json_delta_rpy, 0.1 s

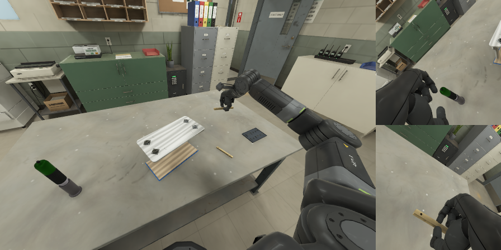R 549 -466 1009, 0 -1 -100, 96 -27 1, 0, tips 18 34 106, 19 55 108, 6 44 68, -10 41 61, -22 39 56. L 406 288 1153, 0 0 -100, -98 21 0, 17, tips 17 -25 107, 17 -69 108, 6 -43 74, -10 -41 66, -21 -39 59. Base. Head -24 36. Camera 98 -37 1375, 70 -33 -63, -41 -91 2

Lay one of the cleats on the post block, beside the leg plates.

{"right": {"position": {"x": -1.7, "y": 14.6, "z": 4.1}, "rotation": {"roll": 0.2, "pitch": -0.1, "yaw": 5.3}}}
